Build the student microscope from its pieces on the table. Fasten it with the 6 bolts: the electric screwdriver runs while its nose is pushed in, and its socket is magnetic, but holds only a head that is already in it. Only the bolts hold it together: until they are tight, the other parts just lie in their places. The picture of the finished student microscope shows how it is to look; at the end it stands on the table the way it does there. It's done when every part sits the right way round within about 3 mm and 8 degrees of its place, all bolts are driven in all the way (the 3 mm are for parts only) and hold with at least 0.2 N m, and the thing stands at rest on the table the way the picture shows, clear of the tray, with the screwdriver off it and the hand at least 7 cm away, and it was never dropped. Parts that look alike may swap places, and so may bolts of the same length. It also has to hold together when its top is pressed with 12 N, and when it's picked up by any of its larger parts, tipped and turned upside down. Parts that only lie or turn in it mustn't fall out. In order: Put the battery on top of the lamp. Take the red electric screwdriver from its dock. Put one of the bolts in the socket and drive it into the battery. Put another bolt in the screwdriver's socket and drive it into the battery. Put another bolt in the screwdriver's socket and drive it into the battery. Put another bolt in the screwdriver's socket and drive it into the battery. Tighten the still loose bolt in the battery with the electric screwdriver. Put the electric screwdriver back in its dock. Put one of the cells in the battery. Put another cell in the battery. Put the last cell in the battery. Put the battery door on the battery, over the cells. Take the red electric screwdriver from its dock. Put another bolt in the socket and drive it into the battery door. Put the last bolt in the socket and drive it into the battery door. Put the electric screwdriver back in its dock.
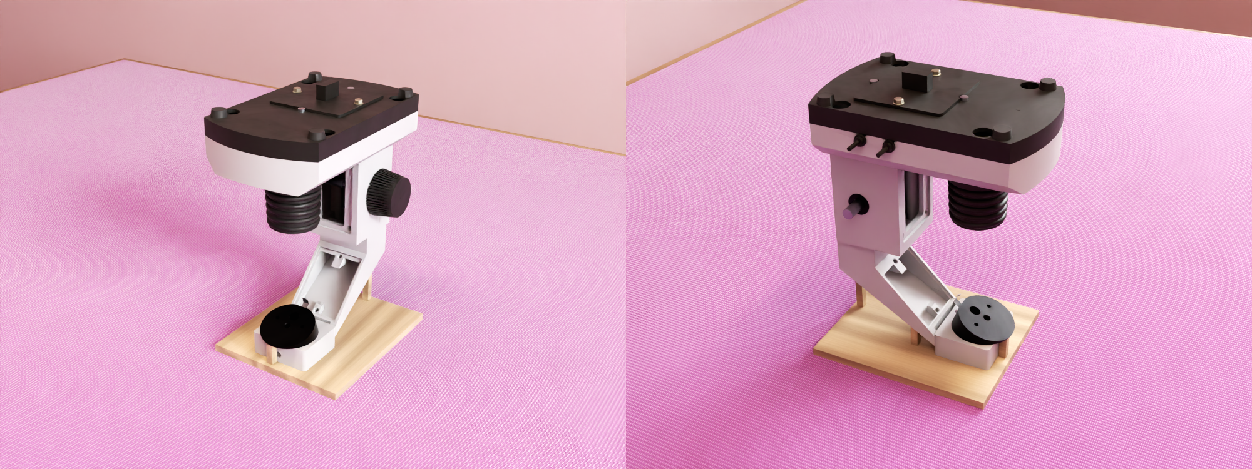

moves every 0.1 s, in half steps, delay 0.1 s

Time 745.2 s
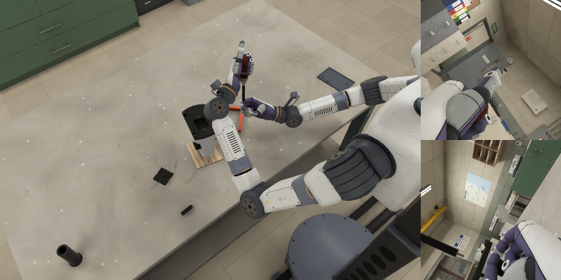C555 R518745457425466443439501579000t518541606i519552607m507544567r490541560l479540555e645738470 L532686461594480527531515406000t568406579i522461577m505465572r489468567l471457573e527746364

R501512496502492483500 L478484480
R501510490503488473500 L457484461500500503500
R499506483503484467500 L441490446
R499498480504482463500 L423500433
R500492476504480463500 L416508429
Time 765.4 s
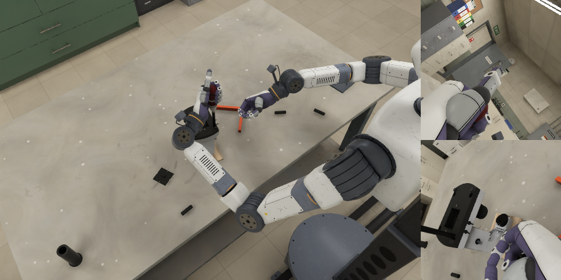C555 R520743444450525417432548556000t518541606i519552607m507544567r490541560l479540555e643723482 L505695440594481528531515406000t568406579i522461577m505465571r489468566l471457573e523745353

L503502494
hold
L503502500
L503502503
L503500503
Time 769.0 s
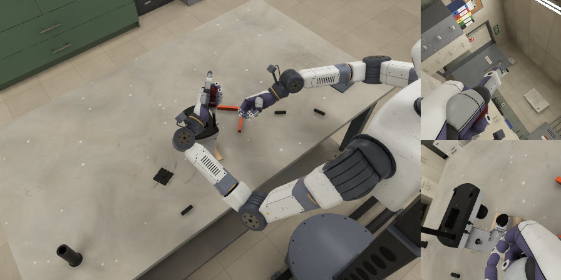C555 R520743444450525417432547556000t518541606i519552607m507544567r490541560l479540555e643723482 L506697439594481528531515406000t568406579i522461576m505465571r489469566l471457573e525746355

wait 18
L500500500
L500502500
L501504501
L503506500
L503508500
L500510500
hold
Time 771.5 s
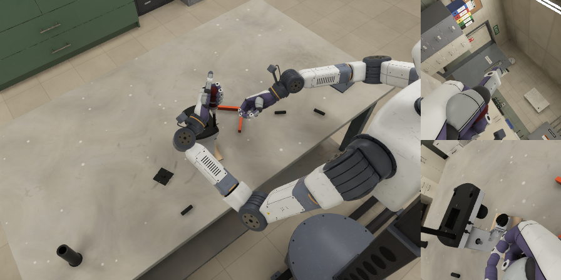C555 R520743444450525417432547556000t518541606i519552607m507544567r490541560l479540555e643723482 L506697439594482528530516406000t568406579i522461576m505465571r489469566l471457573e525746355

L499508501
hold
hold
hold
L497508500
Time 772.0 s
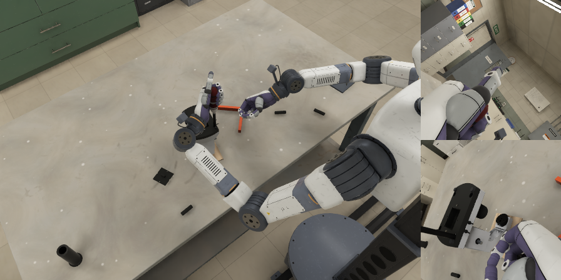C555 R520743444450525417432547556000t518541606i519552607m507544567r490541560l479540555e643723482 L506698439595483528530516406000t568406579i522461576m505465571r489469566l471457573e525746355

hold
hold
L499508501
hold
hold
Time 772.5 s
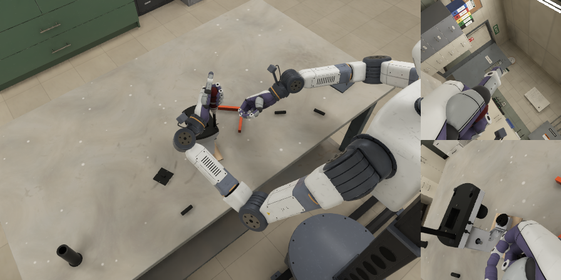C555 R520743444450525417432547556000t518541606i519552607m507544567r490541560l479540555e643723482 L506698439595483528530516406000t568406579i522461576m505465571r489469566l471457573e525746355

L499508501
hold
hold
L499508501
hold
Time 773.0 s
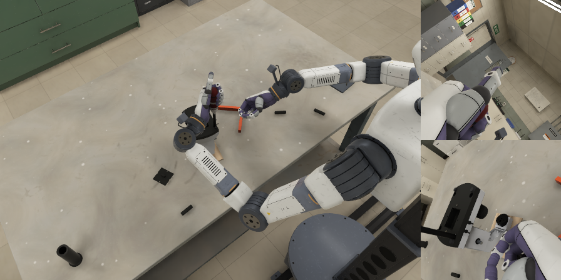C555 R520743444450525417432547556000t518541606i519552607m507544567r490541560l479540555e643723482 L507698439595483528530516406000t568406579i522461576m505465571r489469566l471457573e525746355

hold
L497508500
hold
L497510500
hold
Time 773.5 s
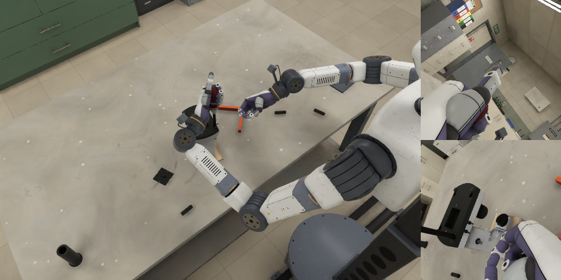C555 R520743444450525417432547556000t518541606i519552607m507544567r490541560l479540555e643723482 L507698439595483528530516406000t568406579i522461576m505465571r489469566l471457573e525746355

hold
hold
hold
L497508500
L497510500
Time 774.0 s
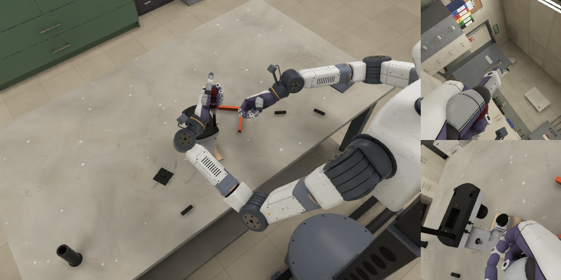C555 R520743444450525417432547556000t518541606i519552607m507544567r490541560l479540555e643723482 L507699439595483528530516406000t568406579i522461576m505465571r489469566l471457573e525746355

hold
hold
hold
hold
hold
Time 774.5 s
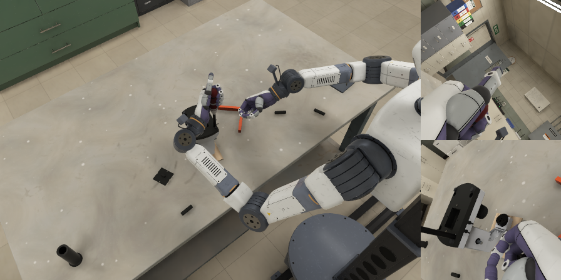C555 R520743444450525417432547556000t518541606i519552607m507544567r490541560l479540555e643723482 L506699439595483528530516406000t568406579i522461576m505465571r489469566l471457573e525747355

hold
Li500501495m500499493
hold
hold
hold
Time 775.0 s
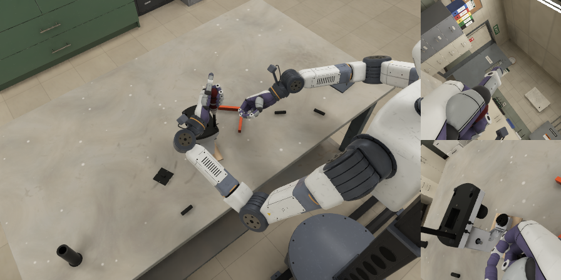C555 R520743444450525417432547556000t518541606i519552607m507544567r490541560l479540555e643723482 L506699439595483528530516406000t569406579i522461576m505465571r489469566l471457573e525747354

Lr499498495
hold
hold
hold
hold
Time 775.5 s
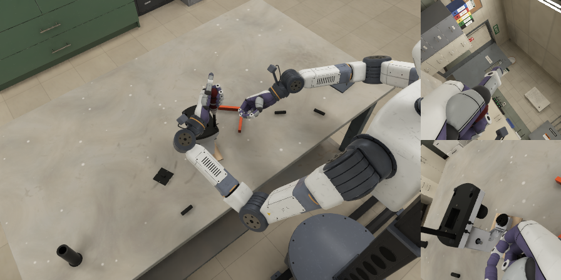C555 R520743444450525417432547556000t518541606i519552607m507544567r490541560l479540555e643723482 L506699439595483528530516406000t569406579i522461576m505465571r489469566l471457573e525746354

hold
hold
hold
hold
hold
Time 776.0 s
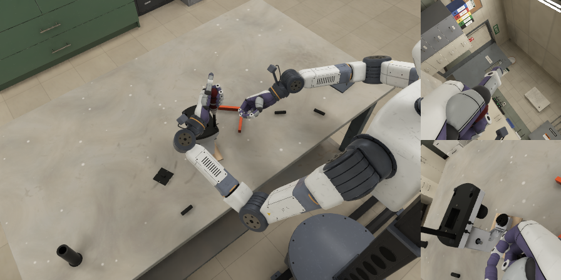C555 R520743444450525417432547556000t518541606i519552607m507544567r490541560l479540555e643723482 L506699439595483528530516406000t569406579i522461576m505465571r489469566l471457573e525746354

hold
hold
hold
hold
hold
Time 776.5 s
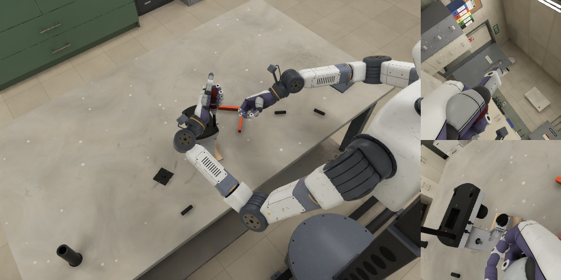C555 R520743444450525417432547556000t518541606i519552607m507544567r490541560l479540555e643723482 L506699439595483528530516406000t569406579i522461576m505465571r489469566l471457573e525746354

hold
hold
hold
L497506500
L497502500
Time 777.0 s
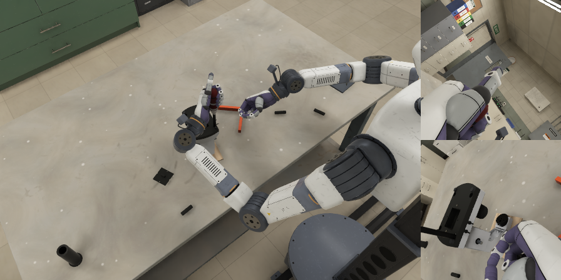C555 R520743444450525417432547556000t518541606i519552607m507544567r490541560l479540555e643723482 L506699439595483528530516406000t569406579i522461576m505465571r489469566l471457573e525746354

L497496500
L496492502
L497488500
L500480500r500498495
L501472499
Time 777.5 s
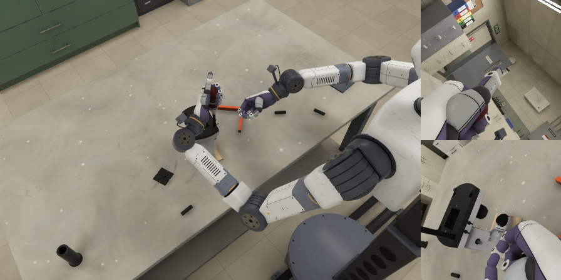C555 R519743444450525417432548556000t518541606i519552607m507544567r490541560l479540555e643723482 L506697439594481528531515406000t568406579i522461576m505465571r488469566l471457573e525746355

L501470499
L500470500r500498495
L500472500
L501480501
Lr500498495
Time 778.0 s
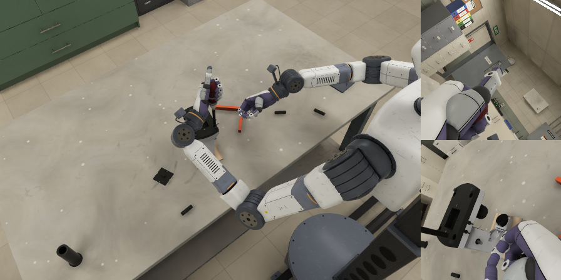C555 R520743444450525417432548556000t518541606i519552607m507544567r490541560l479540555e643723482 L506691439594482528531515406000t568406579i522461576m505465571r489469565l471457573e522744356

hold
L501500499
hold
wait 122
Rt500502499i500498499m500499501 L500498500
R503500500500506494500t501508495i502492495 L506488505
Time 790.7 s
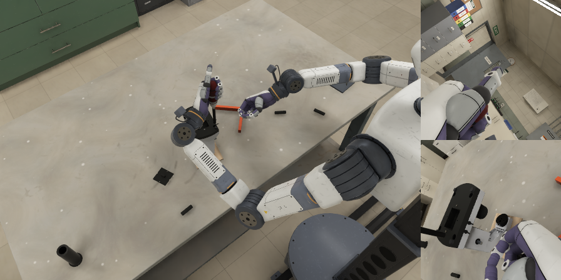C555 R520743444450525417432547556000t518541606i519552607m507544568r490541560l479540555e643723482 L506690439594481528531515406000t568406579i522461576m505465571r489469565l471457573e522744356

R507500504498510485500t502515490i503486490m499500500l500500499 L513476512
R523504516499520472500t503520486i504482487m500501498r500501498l500500498 L536470529
R544508532501528460500i504483487m500500497r500501497 L556472545
R566516549502534456500t503518488i503484489m500500497l500501498 L574482561
R581522562503534457500t504520486i504483487m500500498 L584492568
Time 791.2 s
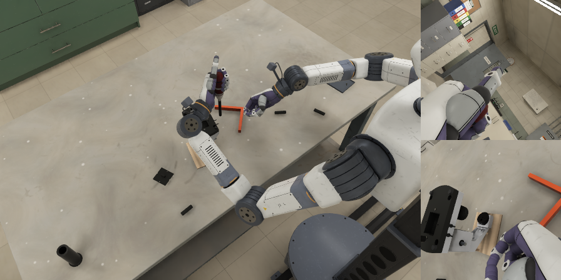C555 R527745450443537426455561565000t518542606i519551607m507544565r490542558l479541553e647720485 L515685447594481527530515406000t568406579i522461576m505465571r489469565l471457573e524745360

R587526568504532460500t503516489i503486490m500501500l501500500 L584500568
R586526569505530464500t501507495i501494496m500498503r500498503l500500503 L578502562
R586526569505530467500t500497499i499503500m500499508r500498507l500499504e552474520 L562504548
R584528571504528469500t500496500i499504500m500500505r500499505 L546504533
R584530571506528470500t500495501i499505501m500500504r500500503 L525502517
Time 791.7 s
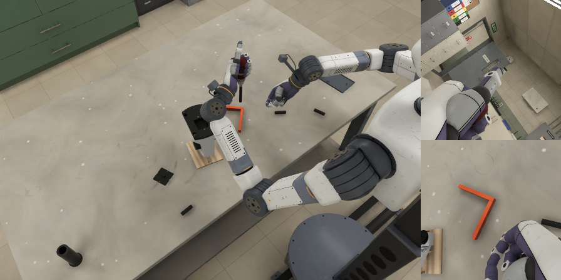C555 R547752467440556444493566574000t517540606i519554607m507543571r490540563l479540556e660715490 L532685460594481527530515406000t568406579i522461576m505465571r489469565l471457573e531747367

R584530571506528470500t500496501m500500502r500500502l500500502 L510500507
R582530571506528473500m500500502e546480509
R580532572506530473500i500501500m500500502r500500502 Lr500498495
R580532572507530474500i500501500m500501502l500499502
R582532571507530474500i500501500
